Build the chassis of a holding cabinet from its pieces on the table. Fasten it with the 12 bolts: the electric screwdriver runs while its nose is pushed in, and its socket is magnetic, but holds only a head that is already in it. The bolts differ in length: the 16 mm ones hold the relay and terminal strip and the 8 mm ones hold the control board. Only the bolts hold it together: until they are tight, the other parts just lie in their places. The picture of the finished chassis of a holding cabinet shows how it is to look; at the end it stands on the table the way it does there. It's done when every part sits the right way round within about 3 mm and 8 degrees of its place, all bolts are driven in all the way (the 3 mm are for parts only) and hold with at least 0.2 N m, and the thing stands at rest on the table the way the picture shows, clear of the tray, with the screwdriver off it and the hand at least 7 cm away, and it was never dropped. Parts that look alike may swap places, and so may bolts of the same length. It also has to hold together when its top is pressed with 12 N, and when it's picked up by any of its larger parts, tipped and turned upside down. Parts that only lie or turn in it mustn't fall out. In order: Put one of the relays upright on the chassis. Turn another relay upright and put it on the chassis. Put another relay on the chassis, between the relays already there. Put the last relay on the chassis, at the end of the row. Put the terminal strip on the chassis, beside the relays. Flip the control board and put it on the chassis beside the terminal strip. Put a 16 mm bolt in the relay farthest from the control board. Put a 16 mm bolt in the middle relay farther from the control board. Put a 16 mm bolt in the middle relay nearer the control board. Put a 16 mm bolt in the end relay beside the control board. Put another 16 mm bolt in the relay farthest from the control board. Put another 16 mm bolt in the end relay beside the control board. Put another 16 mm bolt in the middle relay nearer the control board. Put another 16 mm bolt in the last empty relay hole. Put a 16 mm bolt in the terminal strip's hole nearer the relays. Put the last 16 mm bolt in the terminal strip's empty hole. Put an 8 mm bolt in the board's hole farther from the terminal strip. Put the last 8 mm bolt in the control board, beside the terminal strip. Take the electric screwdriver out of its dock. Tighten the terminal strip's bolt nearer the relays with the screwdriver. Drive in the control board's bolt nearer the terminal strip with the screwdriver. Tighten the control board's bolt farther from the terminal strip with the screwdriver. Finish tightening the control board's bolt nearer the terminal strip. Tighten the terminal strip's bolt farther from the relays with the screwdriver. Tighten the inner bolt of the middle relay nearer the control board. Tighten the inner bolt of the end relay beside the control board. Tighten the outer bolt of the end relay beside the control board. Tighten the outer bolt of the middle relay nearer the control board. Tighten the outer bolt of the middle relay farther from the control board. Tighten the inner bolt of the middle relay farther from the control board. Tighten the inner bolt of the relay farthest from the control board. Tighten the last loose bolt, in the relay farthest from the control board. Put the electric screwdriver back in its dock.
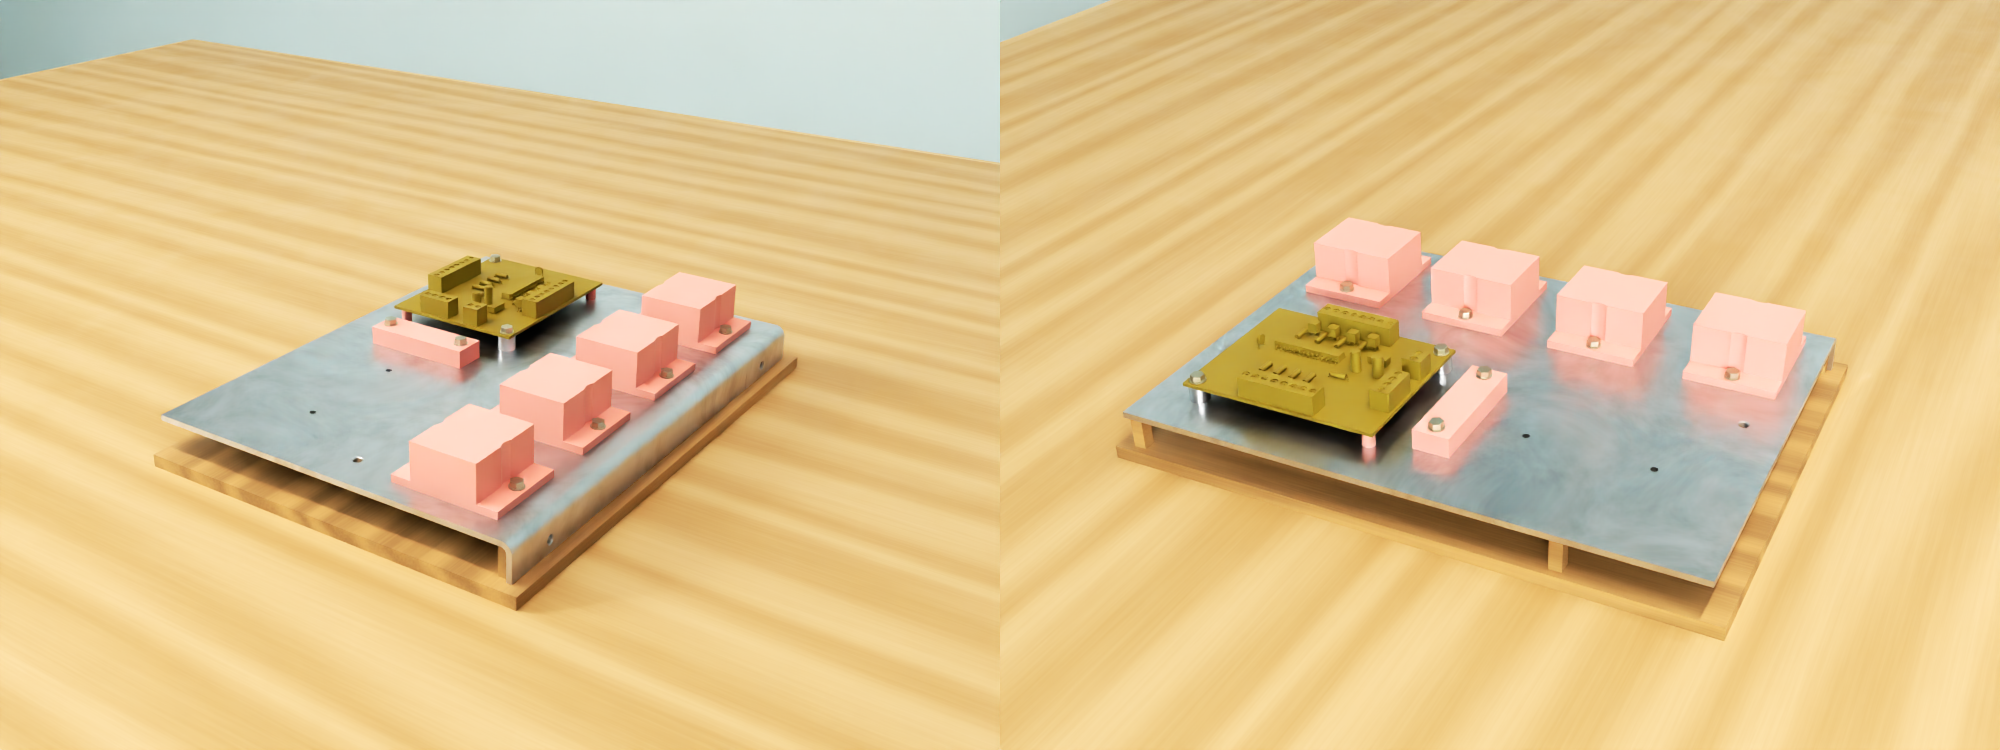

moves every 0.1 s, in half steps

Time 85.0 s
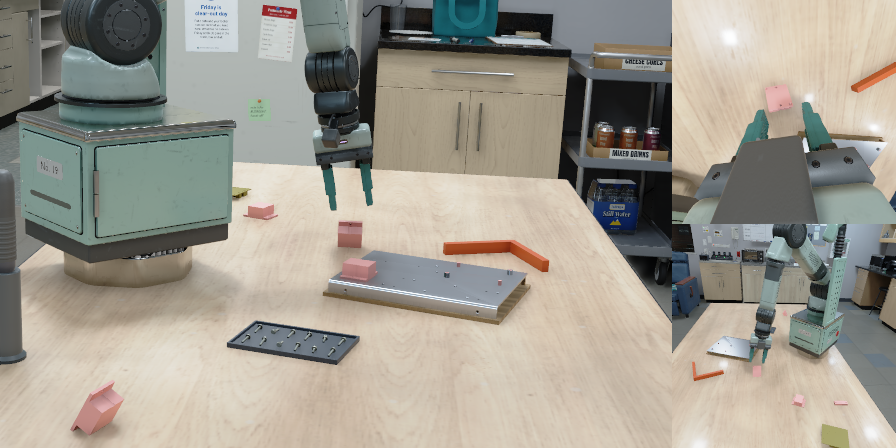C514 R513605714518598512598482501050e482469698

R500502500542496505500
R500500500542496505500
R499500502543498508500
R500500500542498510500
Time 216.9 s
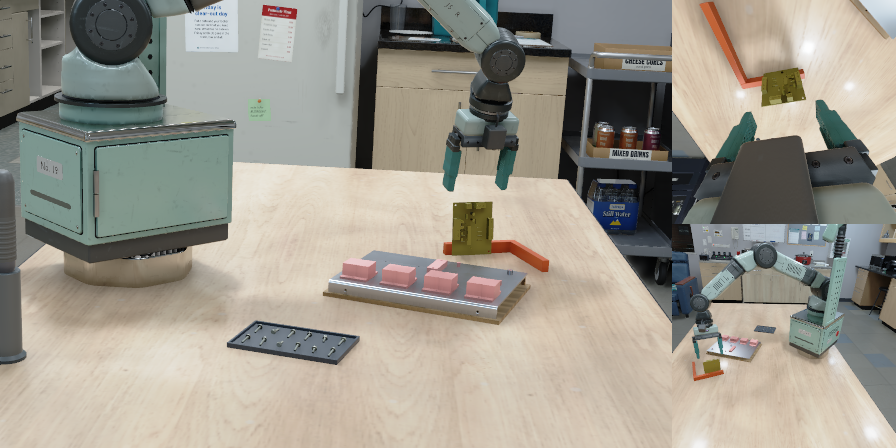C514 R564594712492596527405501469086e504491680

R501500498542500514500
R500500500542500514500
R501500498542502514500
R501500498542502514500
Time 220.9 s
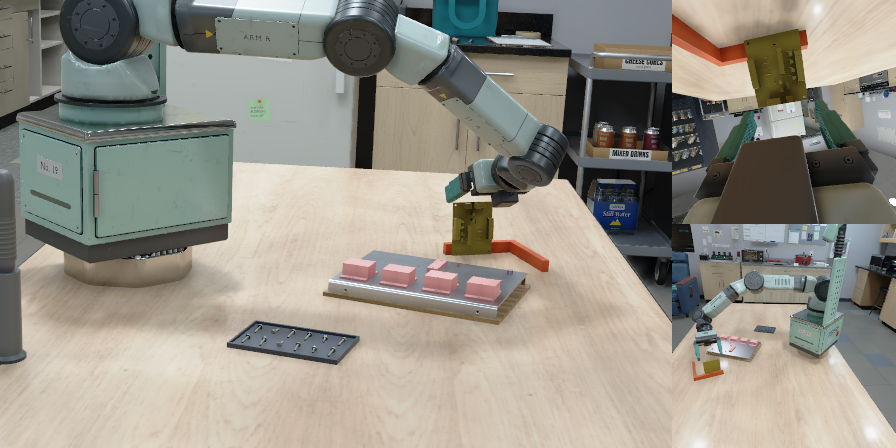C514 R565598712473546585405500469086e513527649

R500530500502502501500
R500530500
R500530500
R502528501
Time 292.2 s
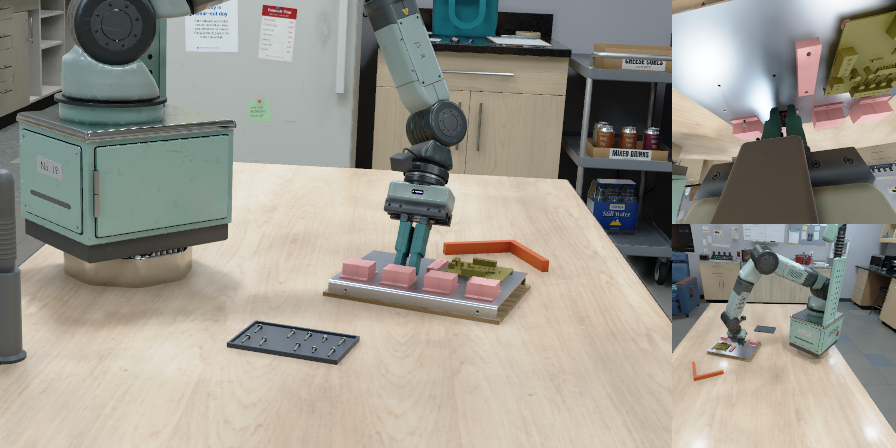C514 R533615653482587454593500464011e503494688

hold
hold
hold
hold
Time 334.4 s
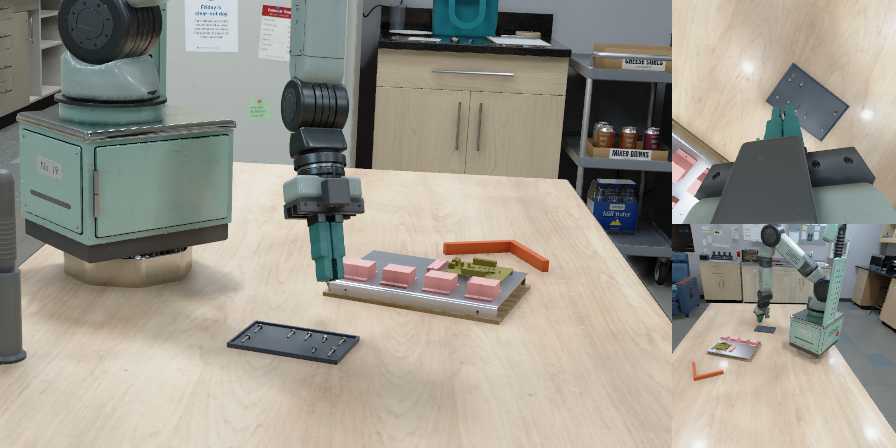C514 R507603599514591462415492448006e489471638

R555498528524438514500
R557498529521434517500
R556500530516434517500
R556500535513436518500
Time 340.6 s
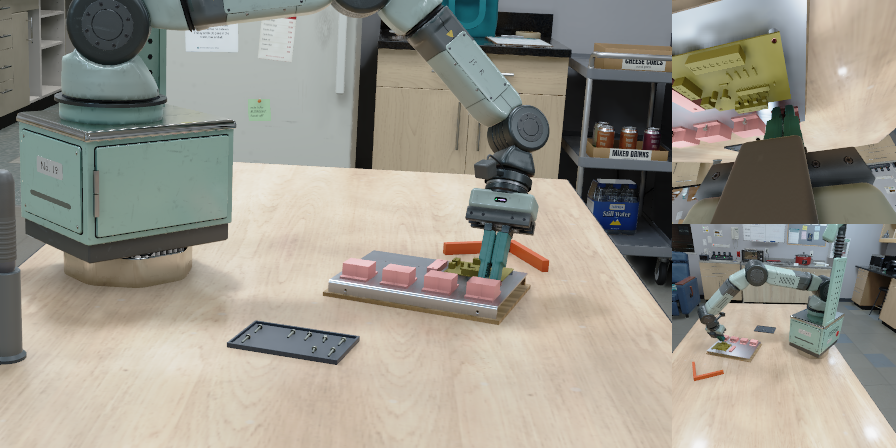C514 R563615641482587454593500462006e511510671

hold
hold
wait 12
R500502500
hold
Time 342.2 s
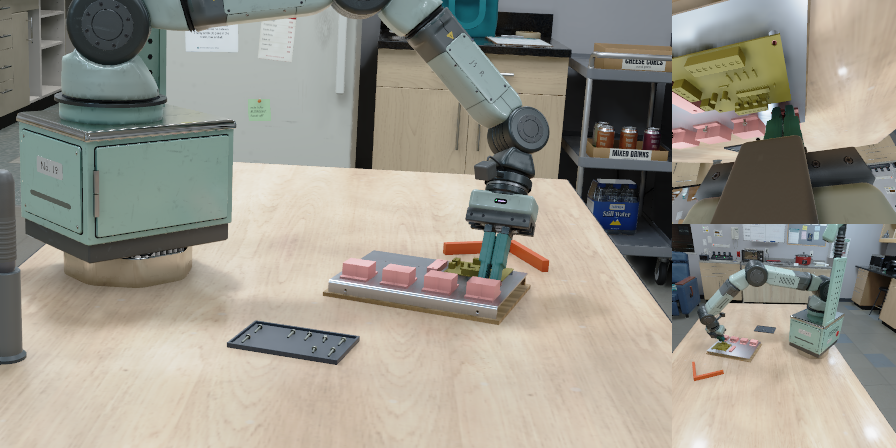C514 R563615641482587454593500462006e511511671

R500502500500500500514
R500502500500500500505
hold
hold
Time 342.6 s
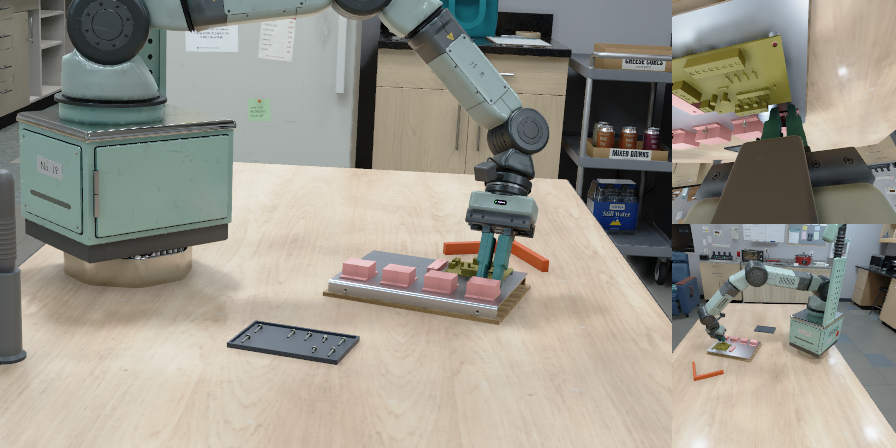C514 R563615641482587454593500462011e511511671

hold
hold
hold
hold
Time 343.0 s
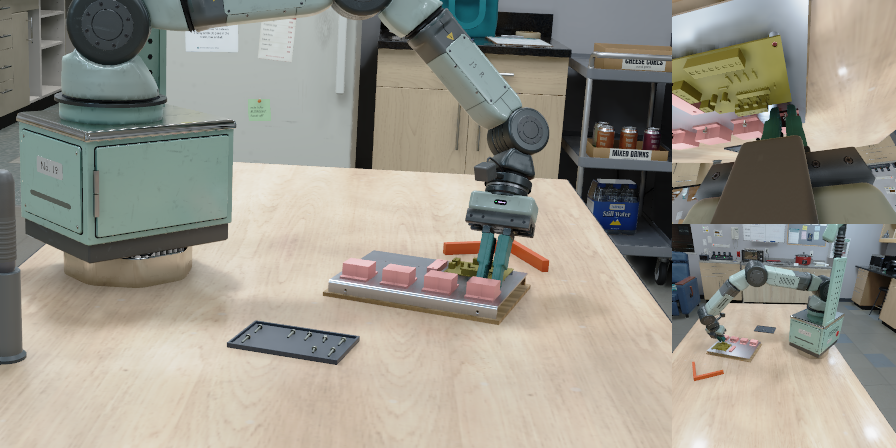C514 R563615641482587454593500462011e511511671

hold
hold
hold
Re501498485
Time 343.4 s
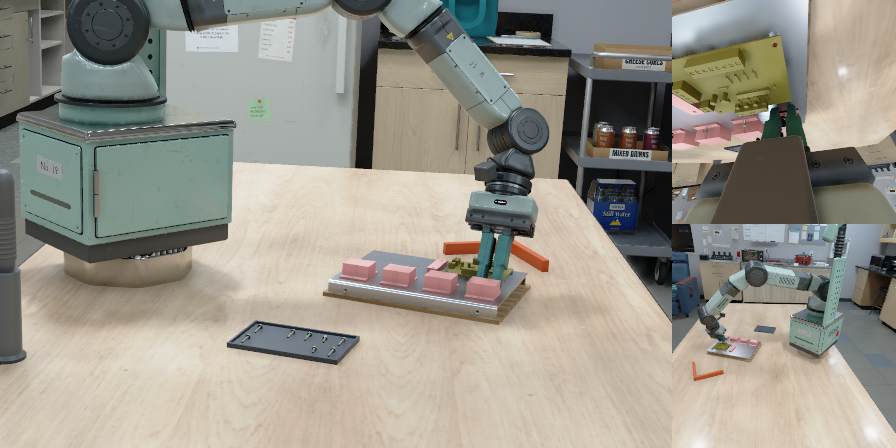C514 R563615641482587454593500462011e511511671

hold
hold
hold
hold
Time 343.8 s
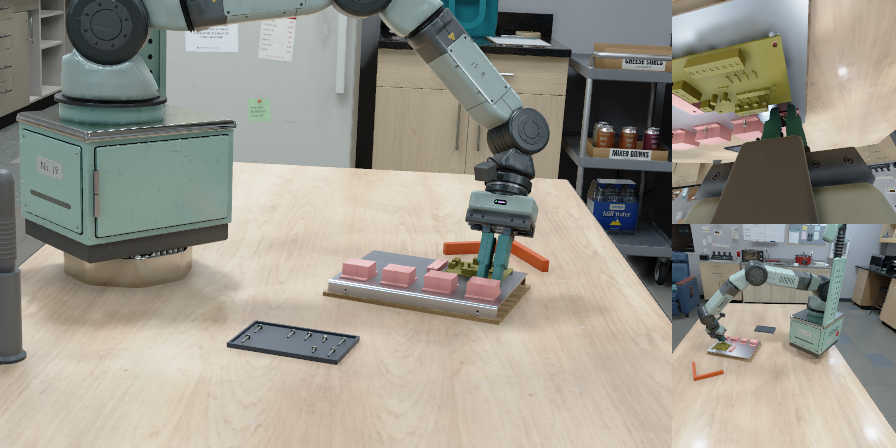C514 R563615641482587454593500462011e512511669

hold
hold
hold
hold
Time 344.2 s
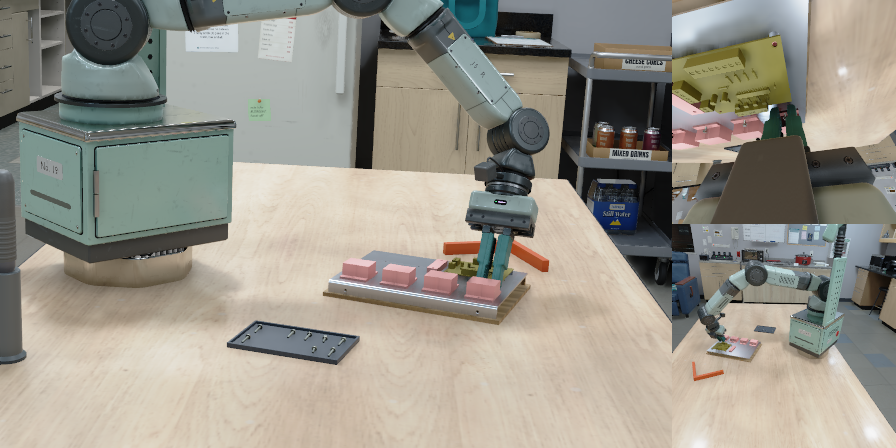C514 R563615641482587454593500462011e512511669

hold
hold
hold
hold
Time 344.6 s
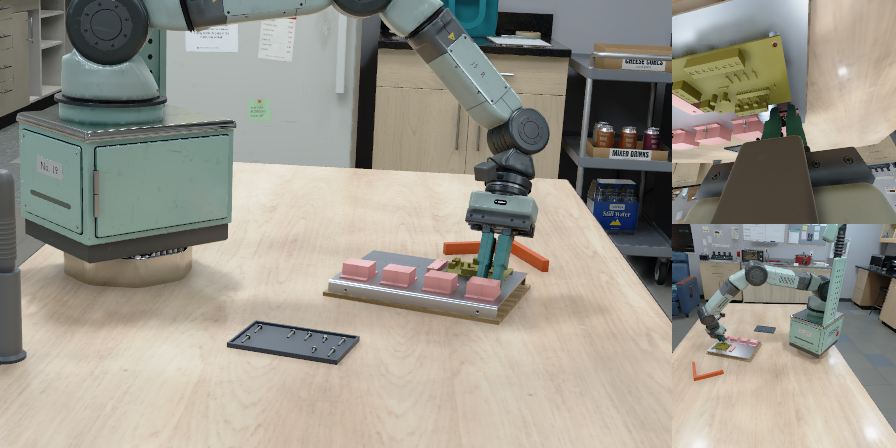C514 R563615641482587454593500462011e512511669

hold
hold
hold
hold
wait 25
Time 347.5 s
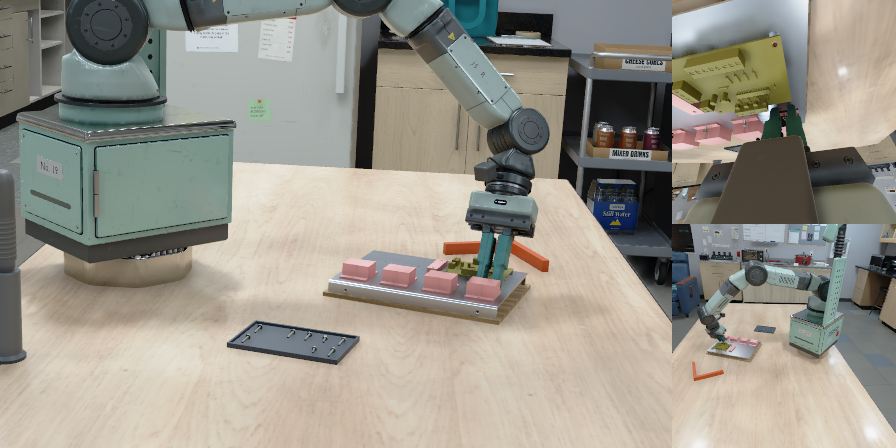C514 R563615641482587454593500462011e512511669

R500496500
R500484500
R497470496501504498500
R486460488506518496500
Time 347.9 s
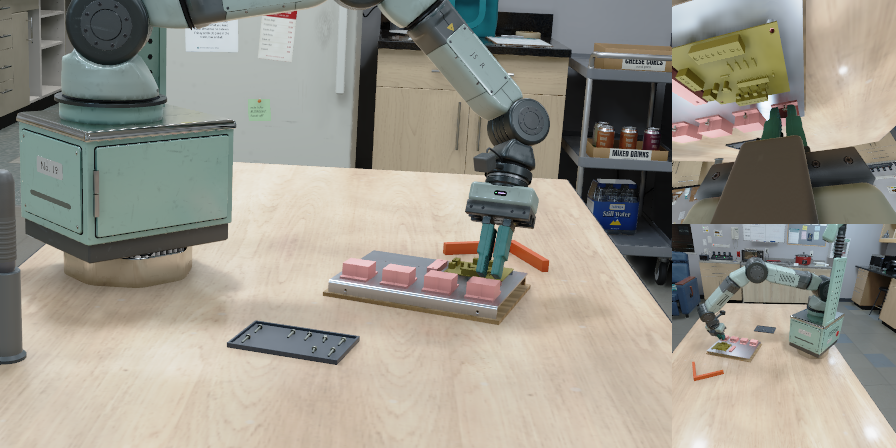C514 R562611640481587455591499460011e511508669

R473458478514534494500
R462468468520550488500
R455482460521560484500
R454494459522564482500
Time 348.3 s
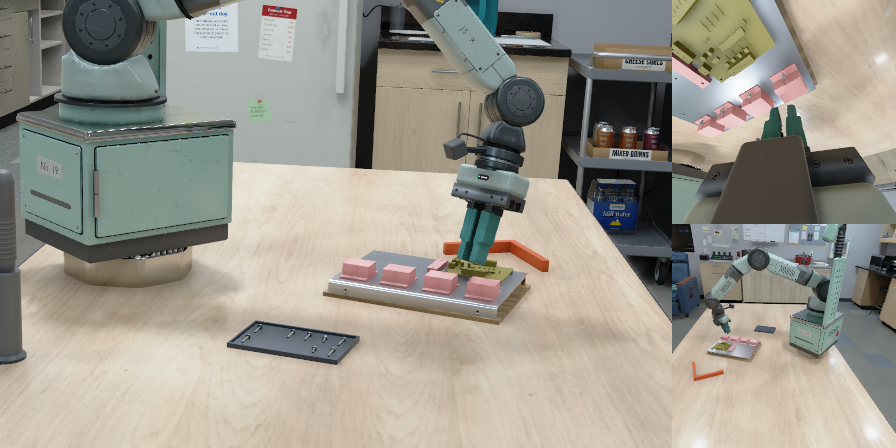C514 R553605633477595477569499428011e508496657

R454498461520564479500
R454498461516562477500
R454498463513562475500
R454498461509562473500
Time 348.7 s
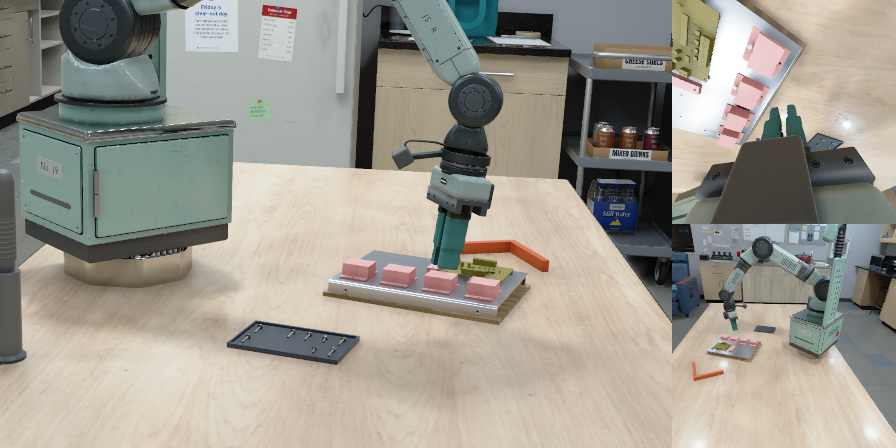C514 R543605625490599496527499404011e501485644

R453498461505562471500
R451500464504562470500
R451502469501562471500
R451500469496564471500
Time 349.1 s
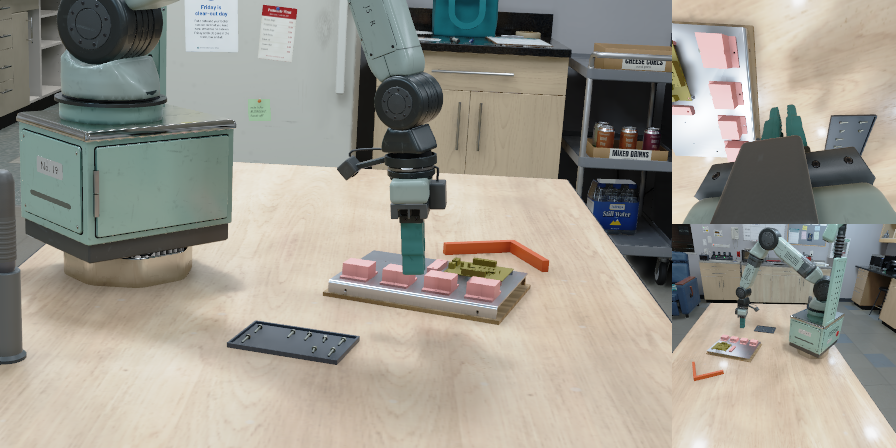C514 R532605617511599497479499402011e492475636

R453498470491562473500
R451500469488562474500
R451500469486560475500
R451500469482560478500
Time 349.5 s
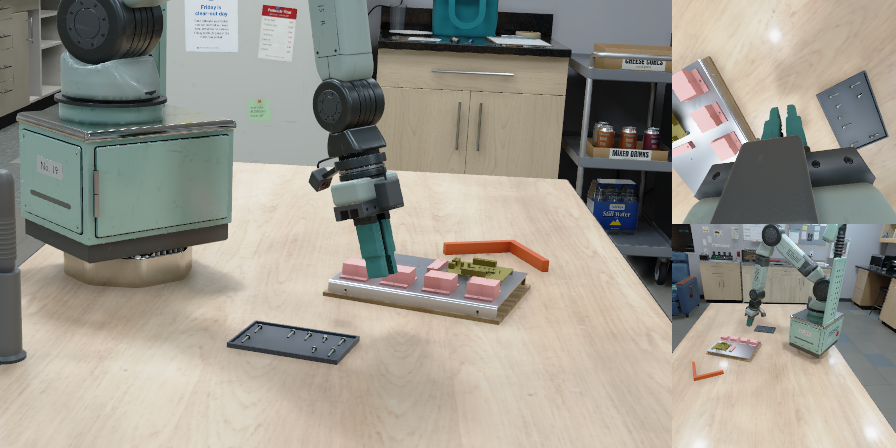C514 R521605610525594479436499423011e488471634

R450500470479562480500
R449500472478564482500e521512530
R451500473477562484500
R450500475472562488500
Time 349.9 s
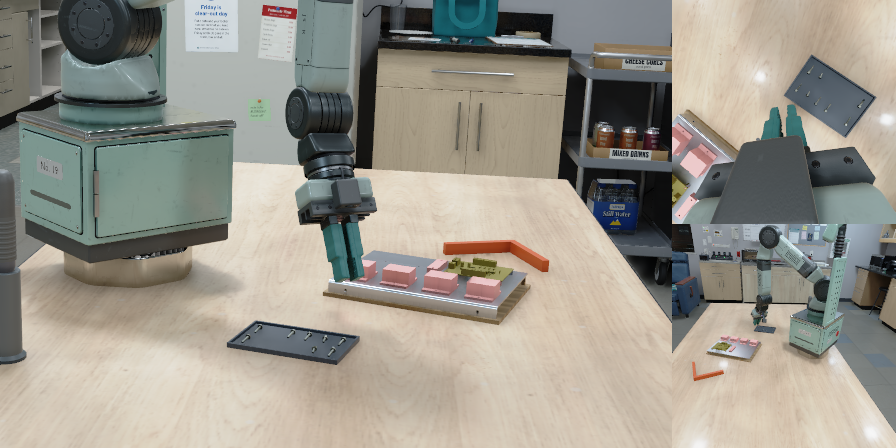C514 R510605604520585451408500462011e492473640

R451500478470562492500
R453502478471562495500
R454506479472560497500
R456514480473558500500e536554536
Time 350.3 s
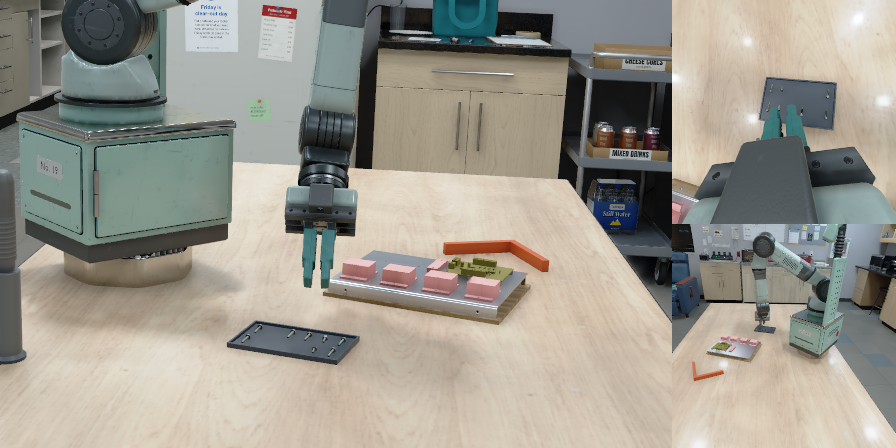C514 R499605599495572431400500508011e500482654

R462522483476552504500
R469532487481542506500
R478536491487530504500
R488532496
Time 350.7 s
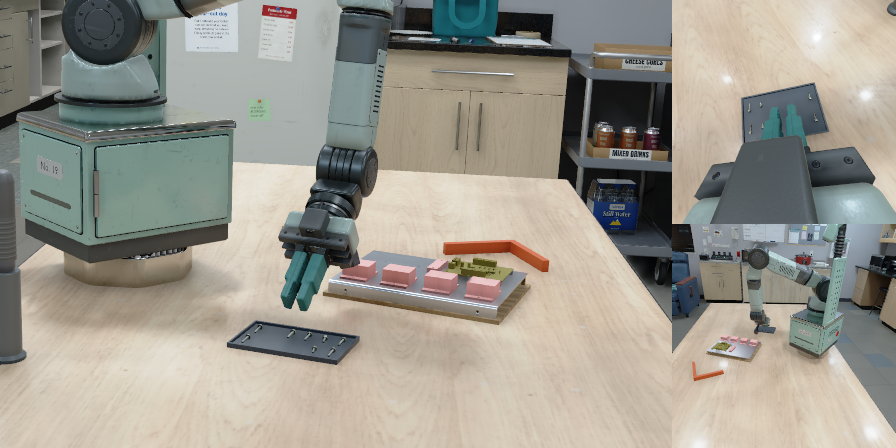C514 R493612597472562427407499536011e507494654

R496522500498504499500
hold
R502502501
hold
hold
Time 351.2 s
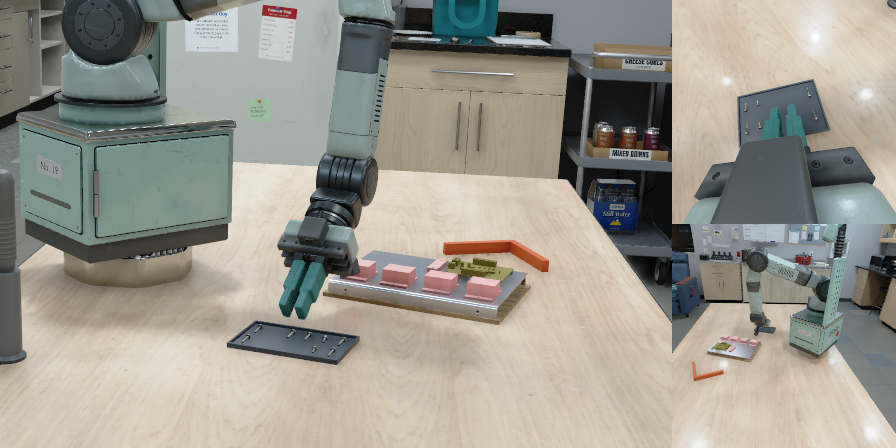C514 R493614597472562427407500536011e508498654

hold
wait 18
R500506500
R498514499
R498522499
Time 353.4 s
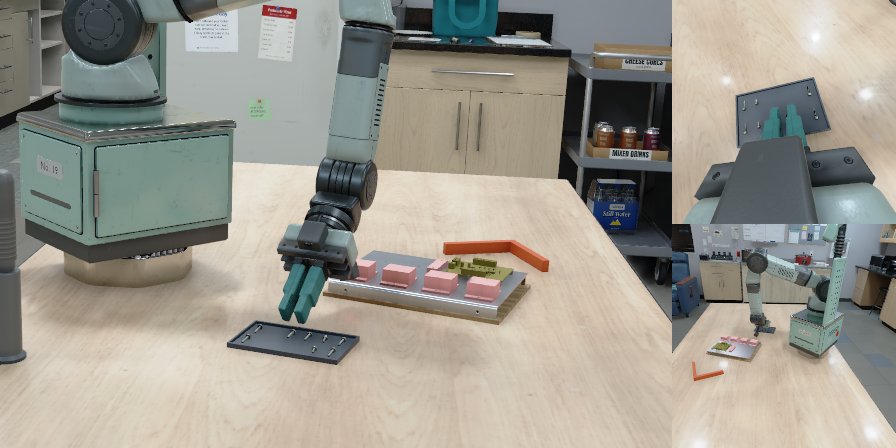C514 R493616597472562427407500536011e508499654

R500524500
R500520500
R500512500
R500506500500500500489
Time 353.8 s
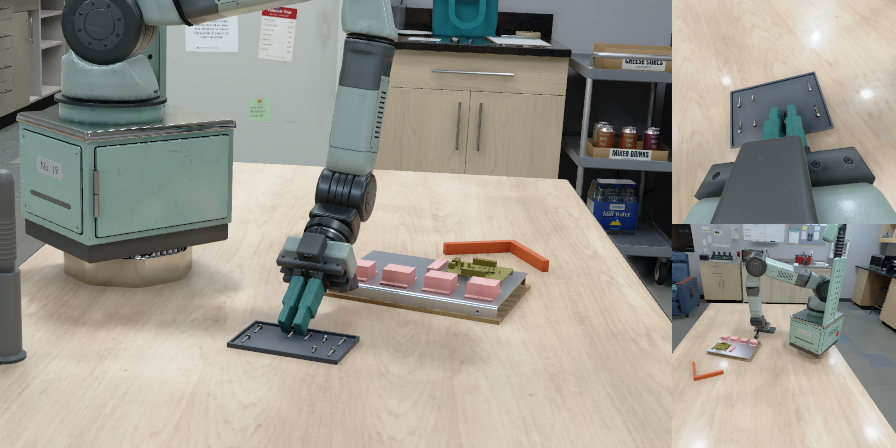C514 R493620597472562426407500536011e510503654

hold
hold
hold
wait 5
Re496496473
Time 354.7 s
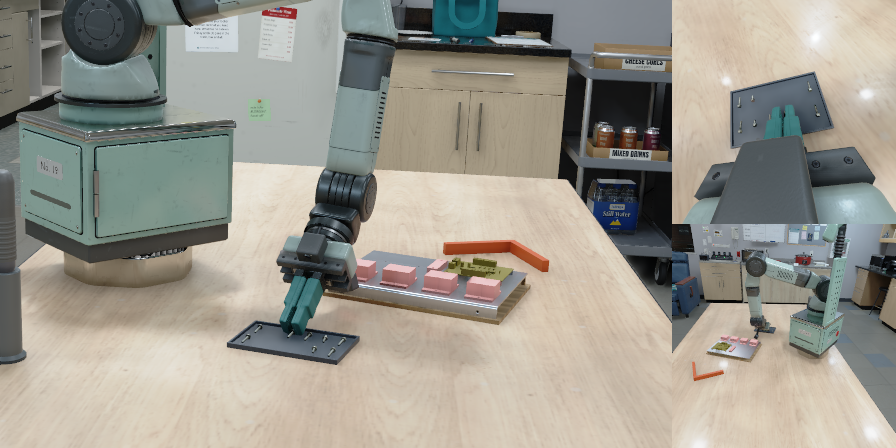C514 R493620597471561426407500536006e510503654

hold
hold
hold
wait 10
R500500500
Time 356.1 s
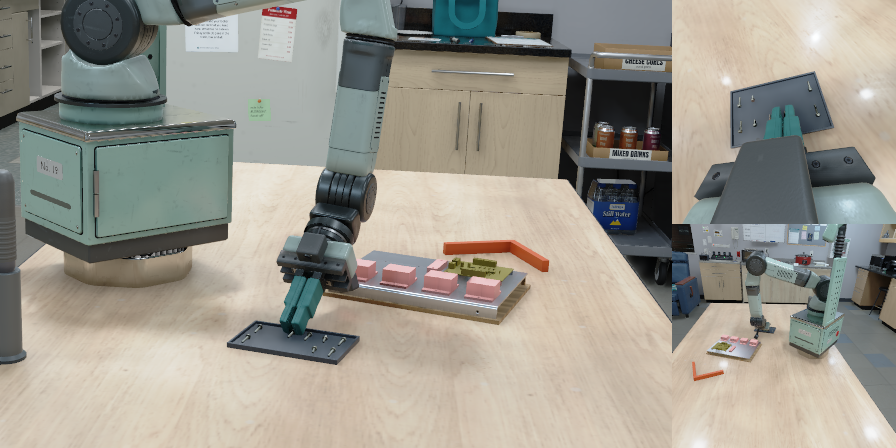C514 R493620597472561426407500536006e509503650

R499492502502500501500
R502478505504500500500
R511462519516500495500
R520450537530500488500
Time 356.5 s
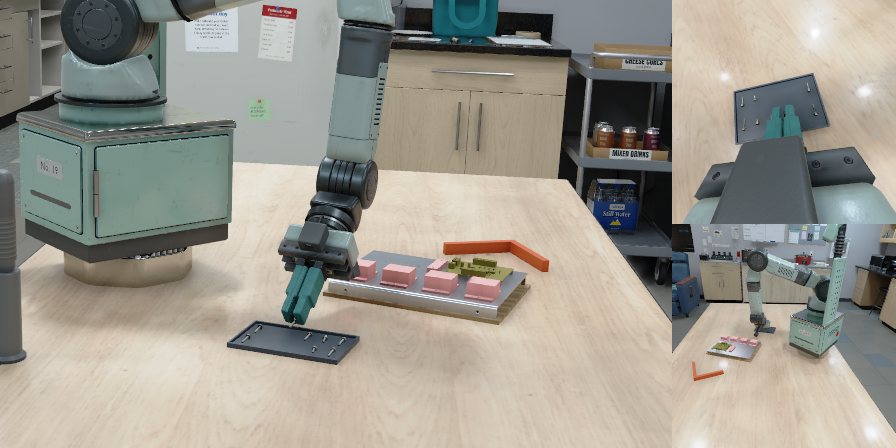C514 R494615599473566430407499536006e506495649

R529456559547502481500
R537468574561502477500
R540480581566500475500
R538490580566500475500
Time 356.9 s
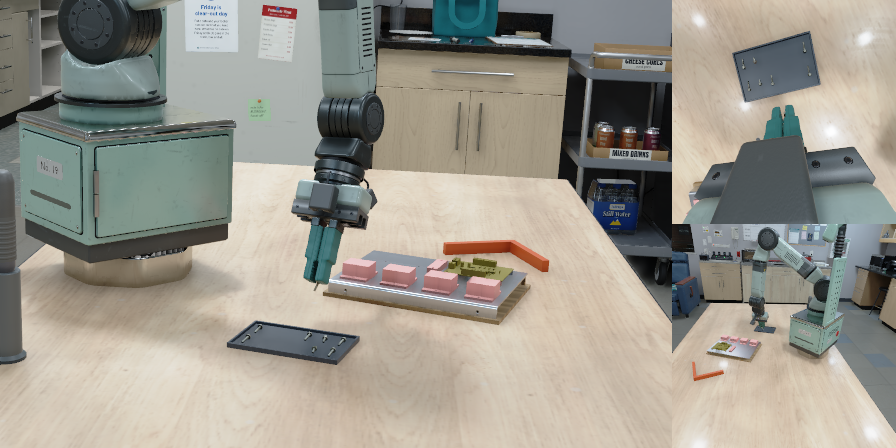C514 R501608614486592463407500536006e492474638

R537496581566500475500
R533498581566500475500
R529500581566502475500
R527502576566502475500
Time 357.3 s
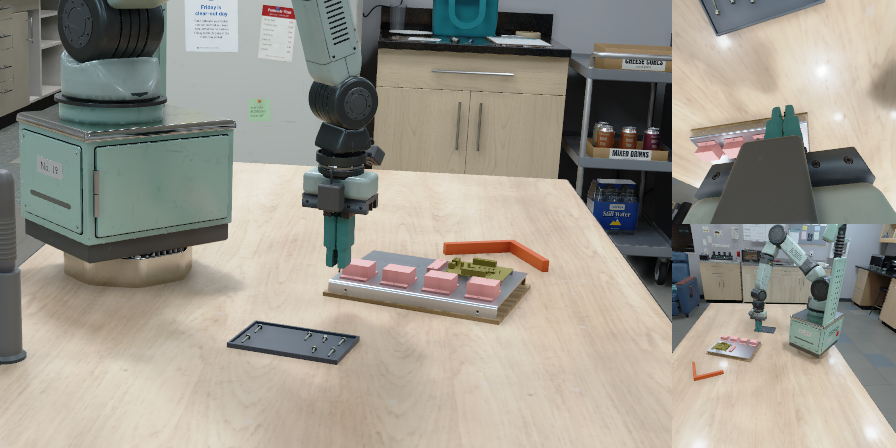C514 R508607631504599510407500536006e476474611

R523504565556500477500
R520504555546500480500
R513512540533502488500
R507520526522502491500
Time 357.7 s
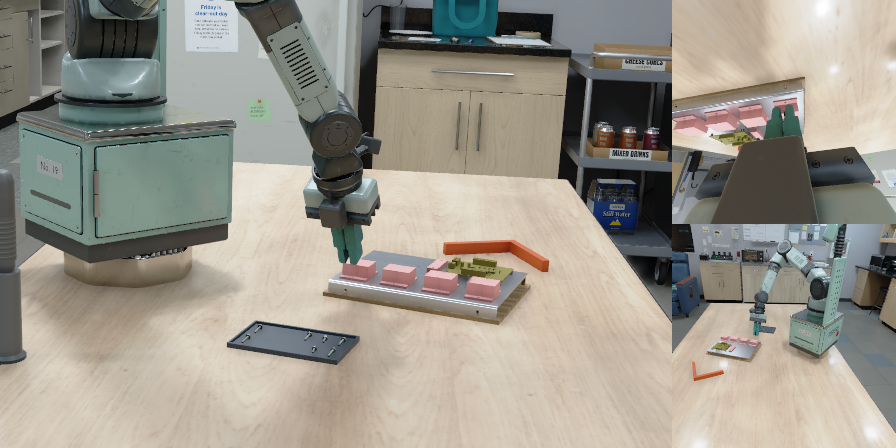C514 R513608643517589542407501537006e461493587

R503522513512500495500
R500520504
R499516502
R500510500
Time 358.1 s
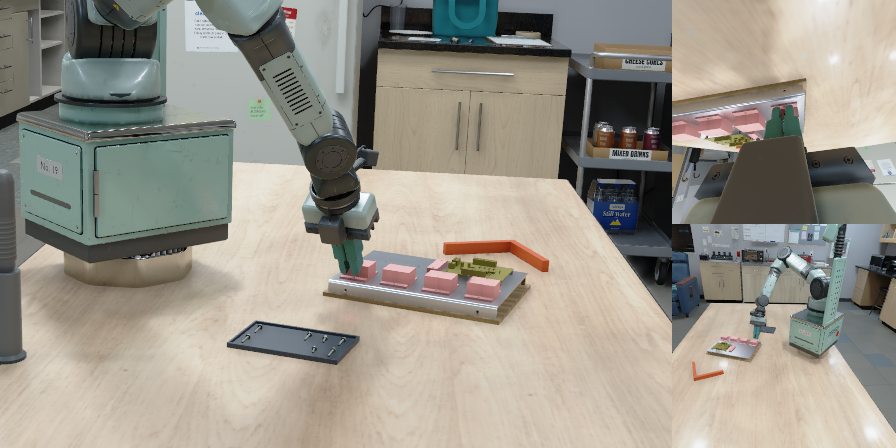C514 R513613645520586547407501537006e461499584

hold
hold
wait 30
R500502500
R500502500502500501500
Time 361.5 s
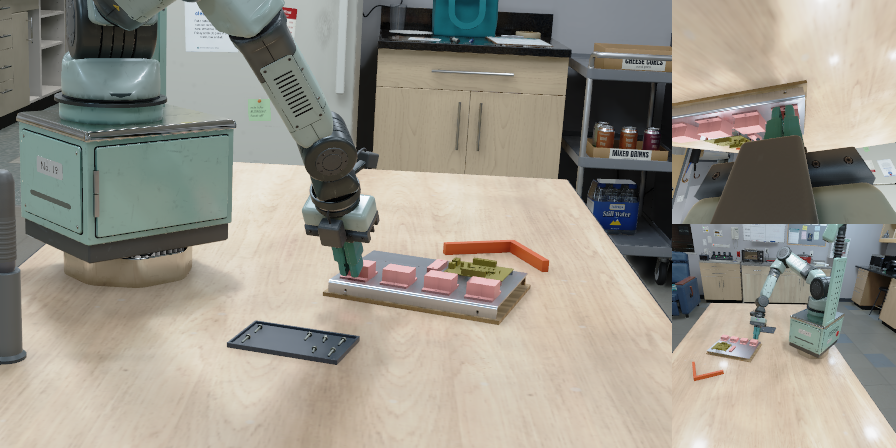C514 R513613644519586547407501537006e461500584

R499504502
R500504500
R500506500
R500506500
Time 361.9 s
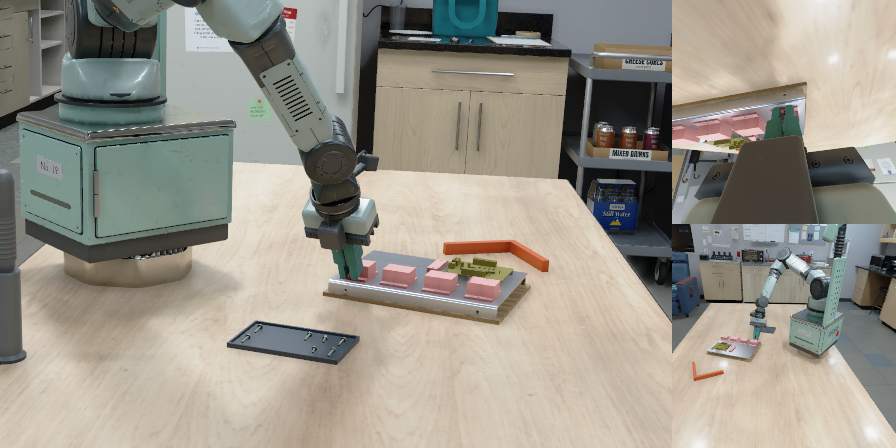C514 R513614645519586547407500537006e461501583

R500504500
hold
hold
hold
hold
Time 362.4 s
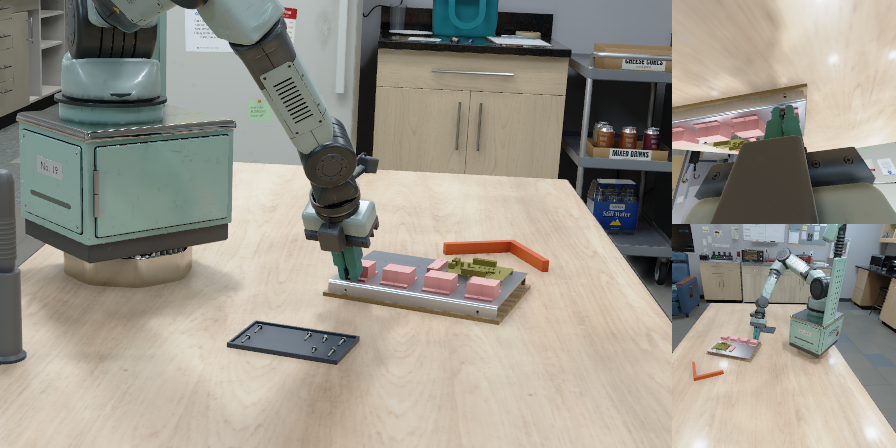C514 R513615645519586547407500537006e461502584

Re487518487
hold
hold
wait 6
R500502500
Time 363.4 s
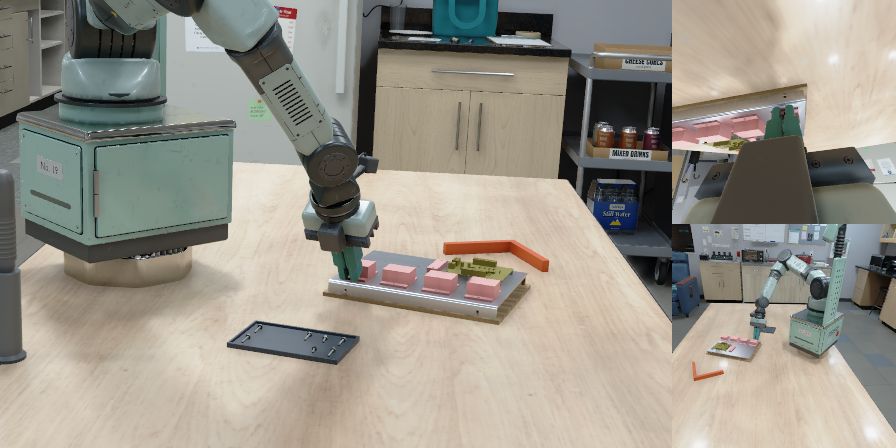C514 R513615645519586547407500537006e459504582

R500504500
R500506500498502499500
R500506500
R498504499499500502514
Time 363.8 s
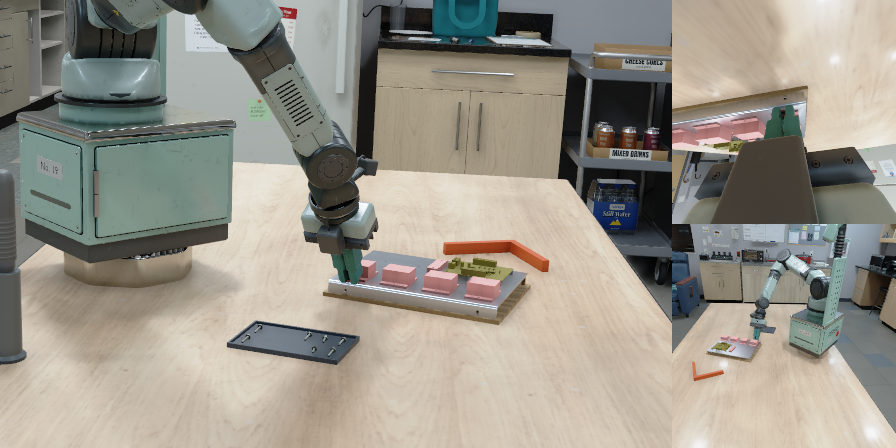C514 R513616645520586547407501538006e461503583

R500502500500500500505
hold
hold
hold
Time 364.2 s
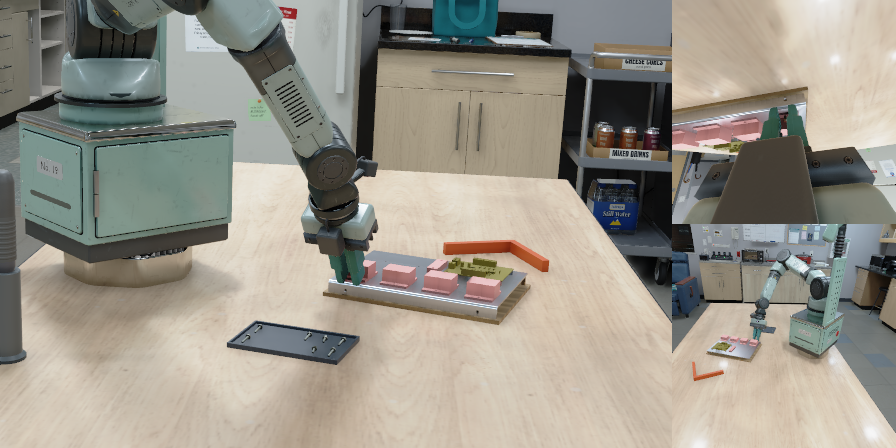C514 R513616645520586547407501538011e461503583

hold
hold
hold
hold
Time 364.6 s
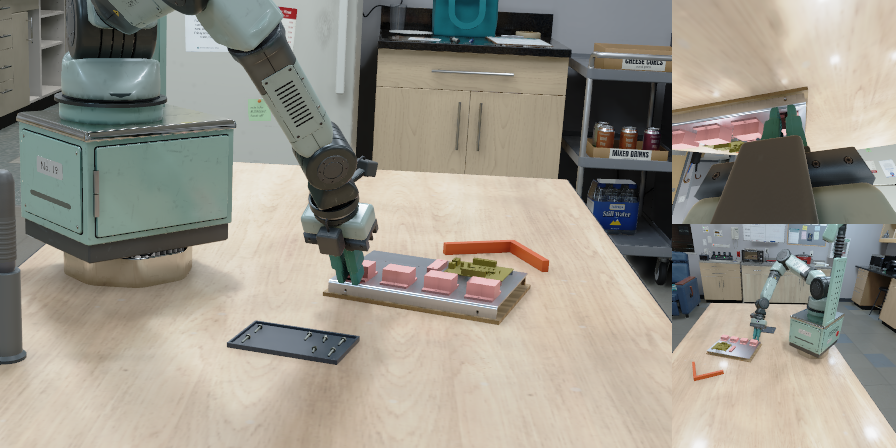C514 R513616645520586547407501538011e461503583

hold
hold
Re475528478
hold
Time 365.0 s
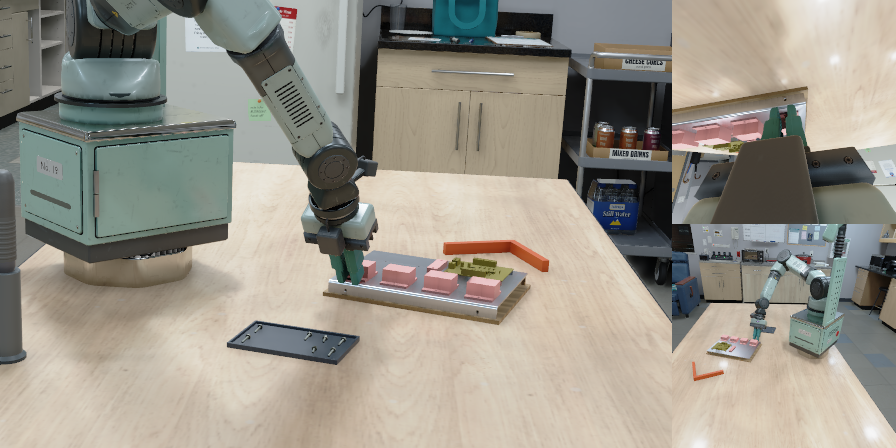C514 R513616645520586547407501537011e459506581

R501500498
hold
hold
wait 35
R500494500
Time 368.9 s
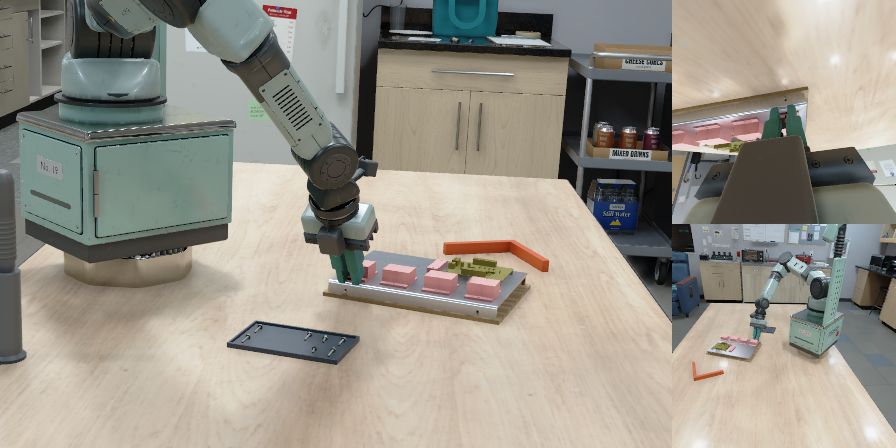C514 R513616644520586547407501538011e458507580

R500484500
R500470491494500504500
R500454478484500505500
R498454454468500511500
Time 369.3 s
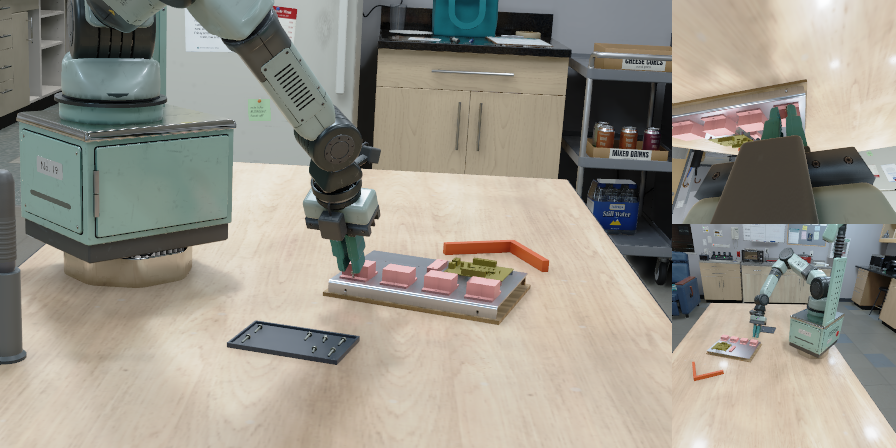C514 R513609642518589541407501538011e457499583

R497470425452502516500
R498482405439502519500
R499494399436502520500
R498498396436502520500
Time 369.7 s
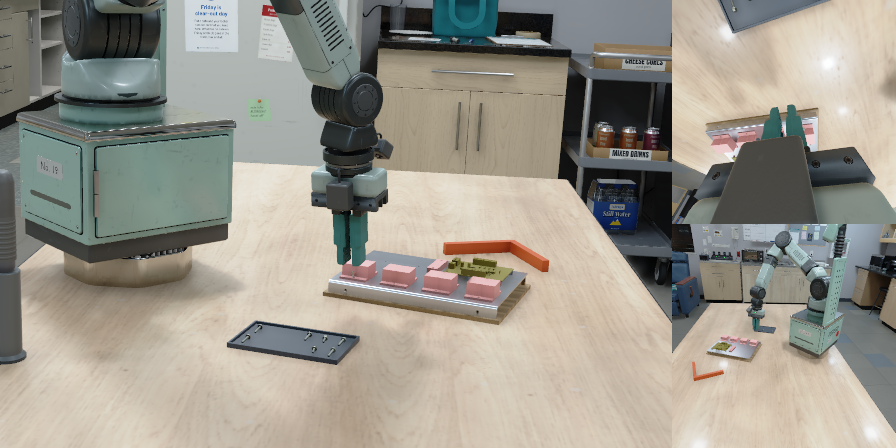C514 R512605623505600502407504538011e469479601

R492498395435502519500
R489498396435504519500
R489500394434504520500
R486506394434502520500
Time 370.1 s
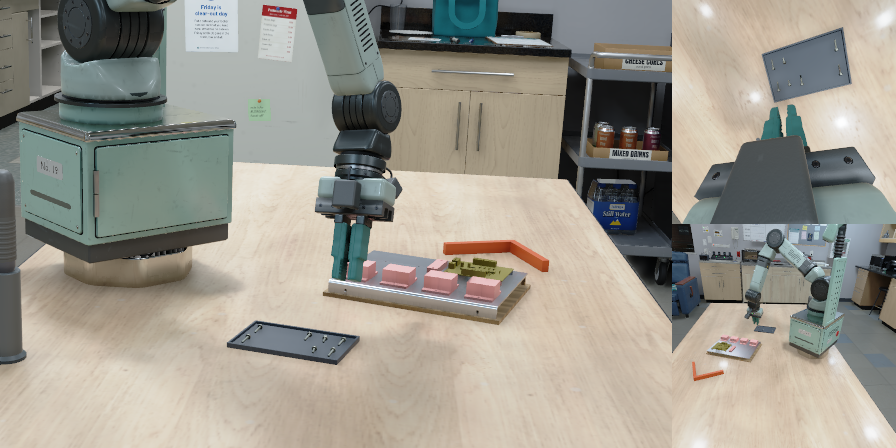C514 R510605601490589456407508537011e482479614

R482516402437502518500
R484528416447500516500
R488536440462500512500
R490534466477500506500
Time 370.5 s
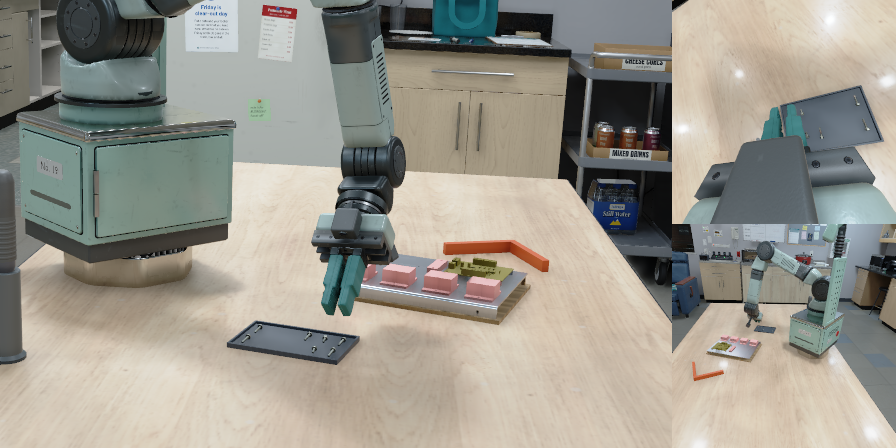C514 R507610583481565427407511534011e495493619

R492530485
R496520498497500501500
hold
hold
